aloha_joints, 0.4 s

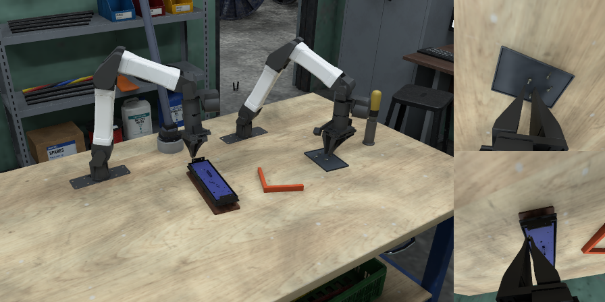R joints 60 9 102 63 104 69, 221 -25 84, 26 -4 -97, 16 99 0, 6. L joints -29 26 92 62 90 63, 394 439 36, -1 0 -100, -100 -4 1, 15. Camera 1456 -687 853, -74 48 -48, 54 84 0
[-0.502, 0.454, 1.606, 1.087, 1.574, 1.108, 0.21, 1.048, 0.158, 1.783, 1.108, 1.818, 1.198, 0.08]

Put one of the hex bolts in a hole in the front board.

[-0.502, 0.454, 1.606, 1.087, 1.574, 1.108, 0.21, 1.049, 0.148, 1.809, 1.078, 1.814, 1.198, 0.00]
